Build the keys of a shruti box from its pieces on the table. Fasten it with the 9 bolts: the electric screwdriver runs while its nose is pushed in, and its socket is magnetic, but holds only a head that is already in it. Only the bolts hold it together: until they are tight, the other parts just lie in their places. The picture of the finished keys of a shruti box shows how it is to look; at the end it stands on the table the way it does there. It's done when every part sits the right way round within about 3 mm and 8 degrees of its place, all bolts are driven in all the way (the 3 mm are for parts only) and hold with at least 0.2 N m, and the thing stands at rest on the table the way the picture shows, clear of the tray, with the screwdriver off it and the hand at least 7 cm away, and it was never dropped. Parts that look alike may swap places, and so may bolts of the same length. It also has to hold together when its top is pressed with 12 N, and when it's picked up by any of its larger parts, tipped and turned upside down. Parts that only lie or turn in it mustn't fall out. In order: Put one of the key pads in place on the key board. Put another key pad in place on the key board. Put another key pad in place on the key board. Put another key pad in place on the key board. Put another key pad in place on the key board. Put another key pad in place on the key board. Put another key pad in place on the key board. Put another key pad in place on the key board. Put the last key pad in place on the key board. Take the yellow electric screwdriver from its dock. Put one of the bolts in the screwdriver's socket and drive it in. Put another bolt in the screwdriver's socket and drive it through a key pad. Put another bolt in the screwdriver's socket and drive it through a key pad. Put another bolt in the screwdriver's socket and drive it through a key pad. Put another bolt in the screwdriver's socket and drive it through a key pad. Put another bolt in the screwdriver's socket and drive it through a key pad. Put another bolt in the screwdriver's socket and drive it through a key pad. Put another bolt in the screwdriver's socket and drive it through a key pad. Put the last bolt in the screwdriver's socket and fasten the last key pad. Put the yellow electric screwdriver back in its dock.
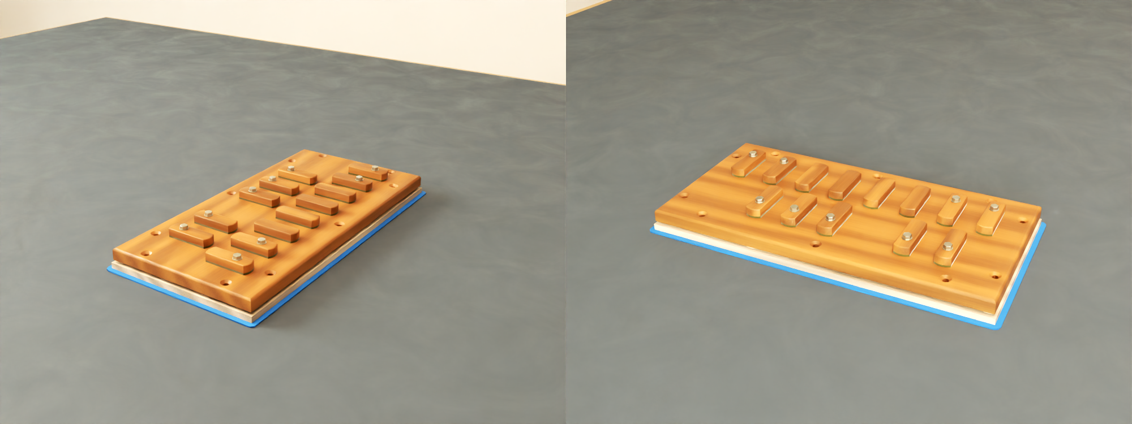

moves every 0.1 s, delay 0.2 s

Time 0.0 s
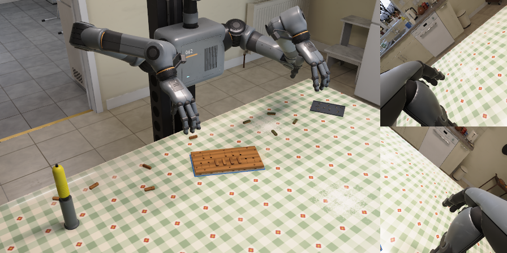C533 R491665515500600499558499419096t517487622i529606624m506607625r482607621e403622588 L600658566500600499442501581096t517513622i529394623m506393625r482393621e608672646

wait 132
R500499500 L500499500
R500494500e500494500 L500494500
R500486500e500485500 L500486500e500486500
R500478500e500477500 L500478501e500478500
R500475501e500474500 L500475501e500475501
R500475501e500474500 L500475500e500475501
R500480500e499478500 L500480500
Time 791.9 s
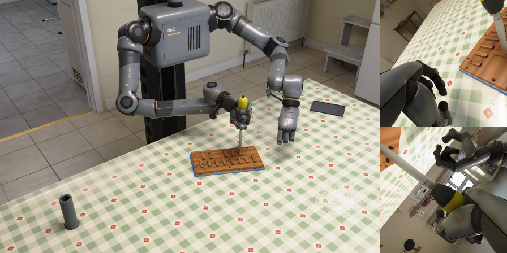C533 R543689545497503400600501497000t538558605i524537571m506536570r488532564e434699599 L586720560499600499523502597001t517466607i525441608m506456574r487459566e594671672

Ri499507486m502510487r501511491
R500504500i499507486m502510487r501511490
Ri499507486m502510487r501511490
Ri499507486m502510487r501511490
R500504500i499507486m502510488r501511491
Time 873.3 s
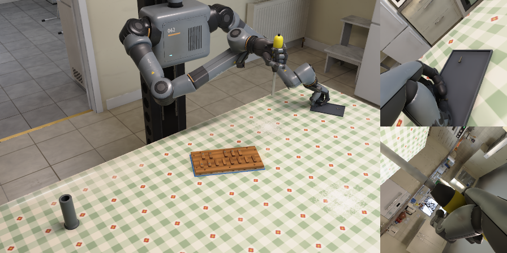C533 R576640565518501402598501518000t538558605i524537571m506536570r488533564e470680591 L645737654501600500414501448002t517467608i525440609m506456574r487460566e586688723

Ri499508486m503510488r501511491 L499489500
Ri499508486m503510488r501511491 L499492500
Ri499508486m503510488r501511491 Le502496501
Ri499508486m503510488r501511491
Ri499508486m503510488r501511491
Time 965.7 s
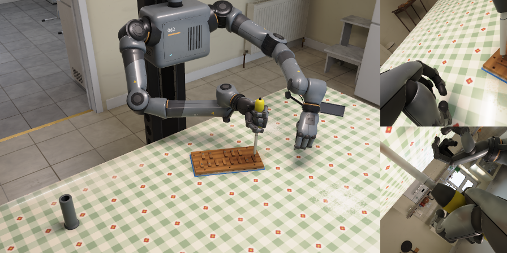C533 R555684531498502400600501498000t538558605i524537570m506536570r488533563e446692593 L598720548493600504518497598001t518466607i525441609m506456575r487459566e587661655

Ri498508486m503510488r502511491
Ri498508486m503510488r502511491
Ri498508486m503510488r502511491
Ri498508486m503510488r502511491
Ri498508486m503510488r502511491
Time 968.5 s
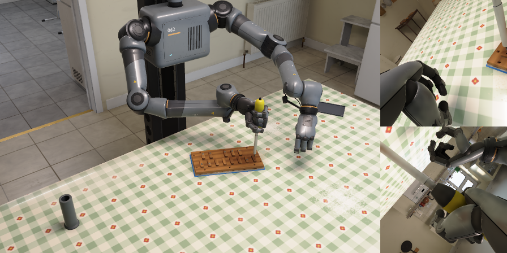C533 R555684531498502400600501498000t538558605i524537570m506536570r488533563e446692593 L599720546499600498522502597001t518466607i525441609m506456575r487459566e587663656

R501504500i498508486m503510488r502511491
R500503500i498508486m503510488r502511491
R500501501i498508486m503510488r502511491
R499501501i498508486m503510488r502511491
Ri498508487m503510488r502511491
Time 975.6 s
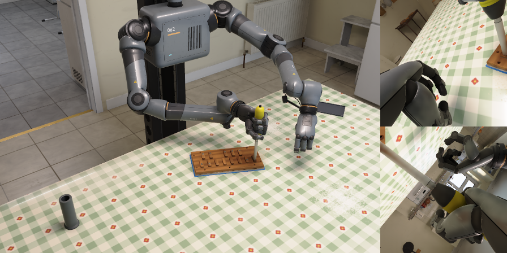C533 R556691531498503400600501498000t538558605i524537570m506536570r488533563e446693594 L598720546499600498522502597001t518466607i525441609m506456575r487459566e587663656

Ri498508486m503510488r502511491
R500506500i498508486m503510488r502511490
Ri498508486m503510488r502511490
Ri498508486m503510488r502511491
Ri498508487m503510488r502511491
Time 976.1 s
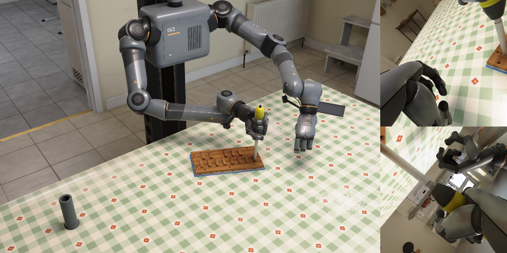C533 R556692531498503400600501498000t538558605i524537570m506536570r488533563e446693594 L598720546499600498522502597001t518466607i525441609m506456575r487459566e587663656

R500506500i498507486m503510487r502511490
Ri498508486m503510487r502511490
Ri498508486m503510487r502511490
Ri498508486m503510487r502511490
Ri498508486m503510488r502511491
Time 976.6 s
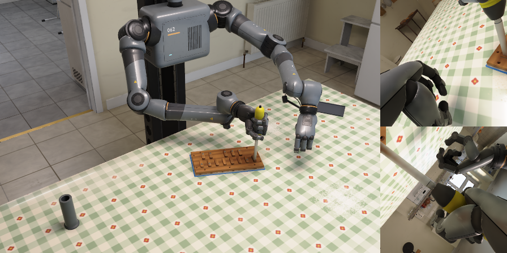C533 R556692531498503400600501498000t538558605i524537570m506536570r488533563e446693594 L598720546499600498522502597001t518466607i525441609m506456575r487459566e587663656

Ri498508486m503510488r502511491
Ri498508486m503510488r502511491
Ri498508486m503510488r502511491e518537554
Ri498508486m503510488r502511491
Ri498508486m503510488r502511491
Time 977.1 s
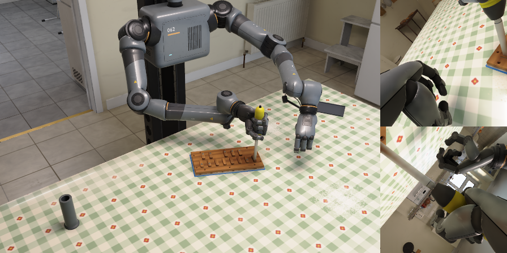C533 R556691531499503400600501499000t538558605i524537570m506536570r487533563e449699602 L598720546499600498522502597001t518466607i525441609m506456575r487459566e587663656

Ri498507486m503510487r502511490
Ri498507486m503510488r502511490
Ri498507486m503510488r502511490
Ri498507486m503510488r502511490
Ri498507486m503510488r502511490
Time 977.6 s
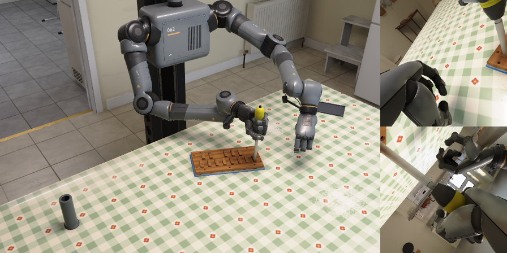C533 R556692531498503400600501498000t538558605i524537570m506536570r487533563e451702607 L598720546499600498522502597001t518466607i525441609m506456575r487459566e587663656

Ri498508486m503510488r502511491
Ri498508486m503510488r502511491
Ri498508486m503510488r502511491
Ri498507486m503510488r502511491
Ri498507486m503510488r502511491
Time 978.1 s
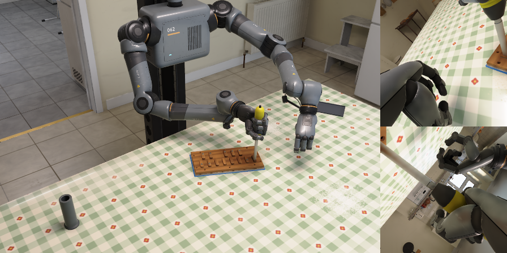C533 R556692531498503400600501498000t538558605i524537570m506536569r487533563e451702607 L598720546499600498522502597001t518466607i525441609m506456575r487459566e587663656

Ri498508486m503510488r502511491
Ri498508486m503510488r502511491
Ri498508486m503510488r502511490
Ri498507486m503510488r502511490
Ri498507486m503510488r502511491
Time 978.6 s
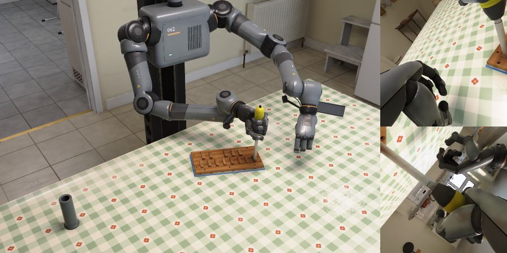C533 R556692531498503400600501498000t538558605i524537570m506536569r487533563e451702607 L598720546499600498522502597001t518466607i525441609m506456575r487459566e587663656

Ri498508486m503510488r502511491
Ri498508486m503510488r502511491
Ri498508486m503510488r502511491
Ri498507486m503510488r502511491
Ri498507486m503510488r502511491
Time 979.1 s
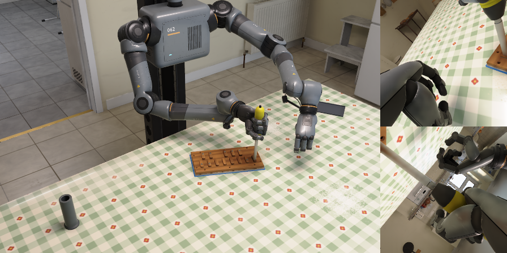C533 R556692531498503400600501498000t538558605i524537570m506536569r487533563e451702607 L598720546499600498522502597001t518466607i525441609m506456575r487459566e587663656

Ri498508486m503510488r502511491
Ri498508486m503510488r502511491
Ri498508486m503510487r502511491
Ri498507486m503510487r502511491
Ri498507486m503510488r502511491
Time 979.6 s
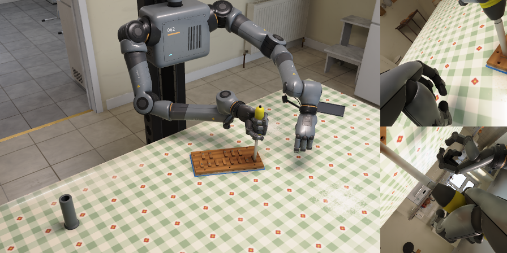C533 R556692531498503400600501498000t538558605i524537570m506536569r487533563e451702607 L598720546499600498522502597001t518466607i525441609m506456575r487459566e587663656

Ri498508486m503510488r502511491
Ri498508486m503510488r502511491
Ri498508486m503510488r502511490
Ri498508486m503510488r502511490
Ri498508486m503510488r502511491
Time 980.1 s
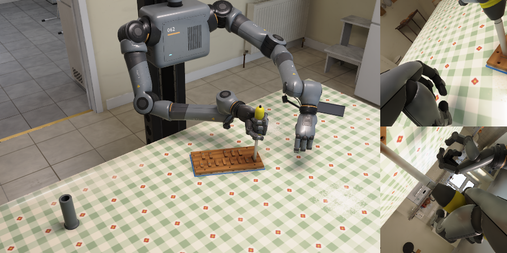C533 R556692531498503400600501498000t538558605i524537570m506536569r487533563e451702607 L598720546499600498522502597001t518466607i525441609m506456575r487459566e587663656

Ri498508486m503510488r502511491
Ri498508486m503510488r502511491
Ri498508486m503510488r502511491
Ri498508486m503510488r502511491
Ri498508486m503510488r502511491
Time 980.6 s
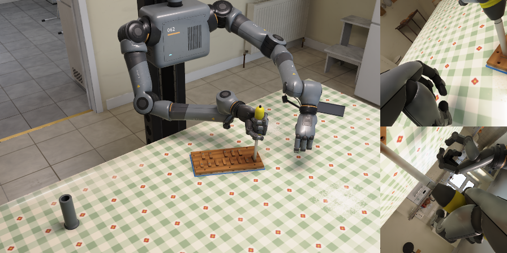C533 R556692531498503400600501498000t538558605i524537570m506536569r487533563e451702607 L598720546499600498522502597001t518466607i525441609m506456575r487459566e587663656

Ri498508486m503510488r502511491
Ri498508486m503510488r502511491
Ri498508486m503510488r502511491
Ri498508486m503510488r502511491
Ri498508486m503510488r502511491
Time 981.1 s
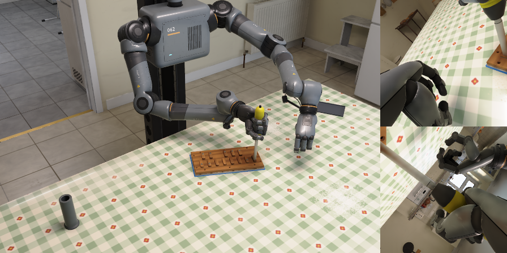C533 R556692531498503400600501498000t538558605i524537570m506536569r487533563e451702607 L598720546499600498522502597001t518466607i525441609m506456575r487459566e587663656

Ri498508486m503510488r502511491
Ri498508486m503510488r502511491
Ri498508486m503510488r502511491
Ri498508486m503510488r502511491
Ri498508486m503510488r502511491
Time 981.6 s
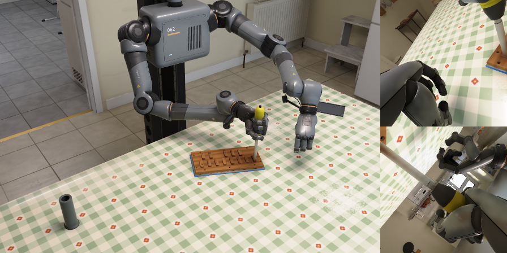C533 R556692531498503400600501498000t538558605i524537570m506536569r487533563e451702607 L598720546499600498522502597001t518466607i525441609m506456575r487459566e587663656

Ri498508486m503510488r502511491
Ri498508486m503510488r502511491
Ri498508486m503510488r502511491
Ri498508486m503510488r502511491
Ri498508486m503510488r502511491
